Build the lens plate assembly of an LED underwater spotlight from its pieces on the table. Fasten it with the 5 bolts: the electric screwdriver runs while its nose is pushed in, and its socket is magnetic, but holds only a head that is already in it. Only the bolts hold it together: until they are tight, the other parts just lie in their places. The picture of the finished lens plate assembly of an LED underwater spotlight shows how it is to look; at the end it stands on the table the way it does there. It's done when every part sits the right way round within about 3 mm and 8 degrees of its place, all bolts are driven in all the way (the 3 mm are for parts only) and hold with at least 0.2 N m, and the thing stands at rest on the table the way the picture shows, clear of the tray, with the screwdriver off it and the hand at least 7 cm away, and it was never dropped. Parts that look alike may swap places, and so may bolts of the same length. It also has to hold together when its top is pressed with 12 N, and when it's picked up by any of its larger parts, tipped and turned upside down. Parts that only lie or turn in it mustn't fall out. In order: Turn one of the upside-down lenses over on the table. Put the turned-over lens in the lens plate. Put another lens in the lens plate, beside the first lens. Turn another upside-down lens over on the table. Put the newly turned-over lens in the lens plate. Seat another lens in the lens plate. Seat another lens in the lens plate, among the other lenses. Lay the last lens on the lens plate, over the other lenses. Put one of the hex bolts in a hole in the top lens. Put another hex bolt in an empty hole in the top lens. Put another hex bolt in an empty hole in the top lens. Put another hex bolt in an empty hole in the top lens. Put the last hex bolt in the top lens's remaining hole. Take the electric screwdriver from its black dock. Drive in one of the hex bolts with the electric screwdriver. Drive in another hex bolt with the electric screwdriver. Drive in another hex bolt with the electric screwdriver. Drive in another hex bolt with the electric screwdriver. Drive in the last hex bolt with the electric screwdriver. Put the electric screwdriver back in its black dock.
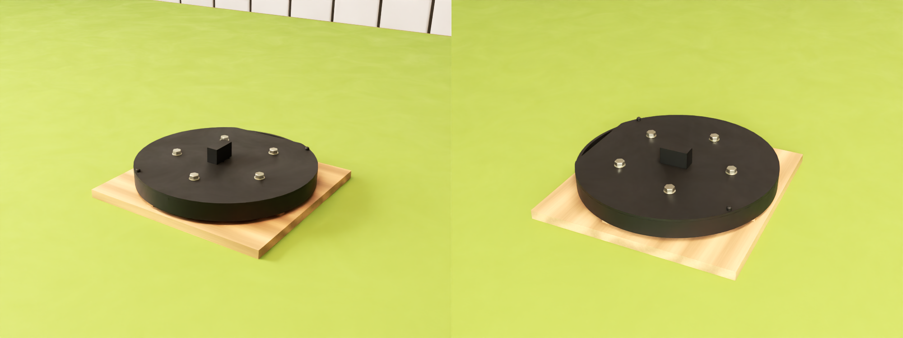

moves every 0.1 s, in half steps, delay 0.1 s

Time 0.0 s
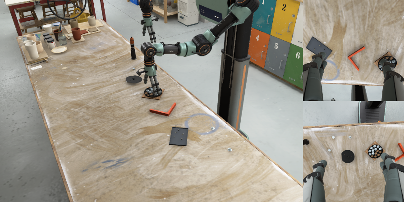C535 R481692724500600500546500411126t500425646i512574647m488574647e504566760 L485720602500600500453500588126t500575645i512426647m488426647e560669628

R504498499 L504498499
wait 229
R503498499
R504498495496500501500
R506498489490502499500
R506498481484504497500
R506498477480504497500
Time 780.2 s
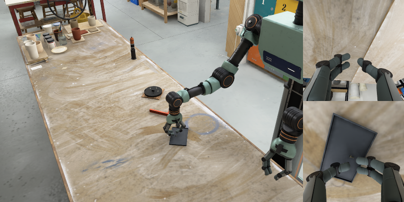C535 R516772560500600500403500475012t500485629i512514631m488514631e586704596 L602720436473593474562496421017t500518646i512484646m488484646e685707466

R513512494500514500500
R508508496500508500500
R504506499
R502504501
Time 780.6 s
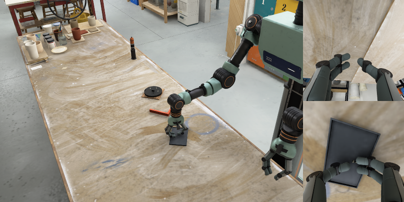C535 R518775558500600500401500484012t500485629i512514631m488514631e588705595 L602720436473593474562496421017t500518646i512484646m488484646e685707466

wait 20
Rm500501501
hold
hold
hold
hold
hold
hold
hold
hold
hold
hold
hold
R499498502
hold
hold
hold
hold
hold
hold
hold
hold
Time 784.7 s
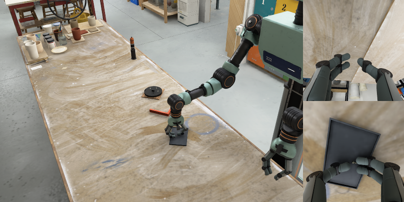C535 R518775558500600500401500484012t500484629i512514631m488514631e587705595 L602720436473593474562496421017t500518646i512484646m488484646e685707466

hold
hold
hold
Rm500501500
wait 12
Rm500500501
hold
hold
hold
hold
hold
hold
Rm500501500
hold
hold
hold
hold
Rt500505500i500495500m500495500
hold
Ri500495500m500495500
Rt500504500i500495500m500495500
Ri500495500m500495500
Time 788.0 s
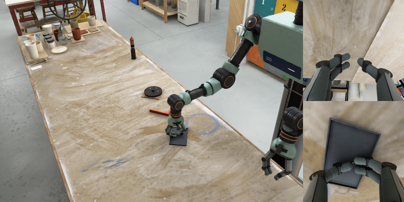C535 R518775558500600500401500484003t500489629i512509631m488509631e587705595 L602720436473593474562496421017t500518646i512484646m488484646e685707466

Rt500503500m500495500
Rt500499500i500499500m500500499
Rt500500499i500500499
hold
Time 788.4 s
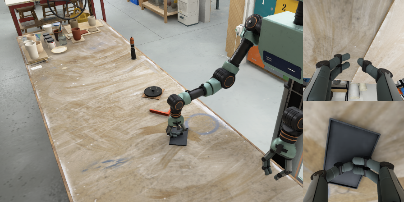C535 R518775558500600500401500484000t500490630i512506631m488505630e587705595 L602720436473593474562496421017t500518646i512484646m488484646e685707466

Rt500501499i500499499m500499500
hold
R501496503
R502494501
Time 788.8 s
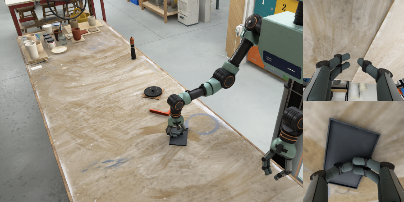C535 R518775558500600500401500484000t500490629i512506631m488506630e587705595 L602720436473593474562496421017t500518646i512484646m488484646e685707466

R502490501
R502488501
R501486503m500501500
R501486503
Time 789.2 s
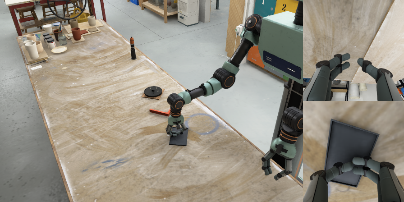C535 R518774558500600500401500484000t500490629i512506631m488505630e588705595 L602720436473593474562496421017t500518646i512484646m488484646e685707466

hold
hold
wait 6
Ri500499500
hold
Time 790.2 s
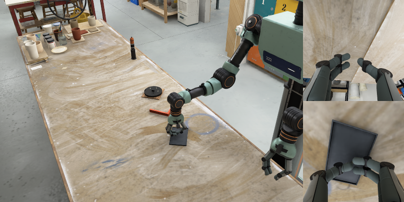C535 R518772558500600500401500484000t500490629i512506631m488506630e588705595 L602720436473593474562496421017t500518646i512484646m488484646e685707466

hold
hold
hold
hold
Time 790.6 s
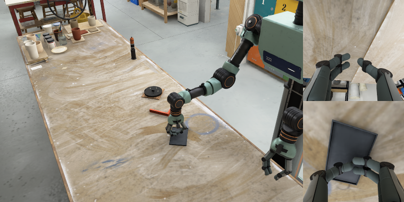C535 R518772558500600500401500484000t500490629i512506631m488506630e588705595 L602720436473593474562496421017t500518646i512484646m488484646e685707466

hold
R502490501499498502500
R502478501499492502500
R501460504500480500500
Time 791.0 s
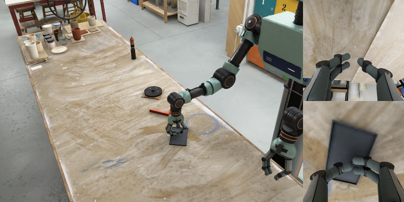C535 R518772558500600500401500483000t500490629i512506631m488506630e588705595 L602720436473593474562496421017t500518646i512484646m488484646e685707466

R499446510500470500500
R494440525500458500500
R488442542500448500500
R479458565501442498500
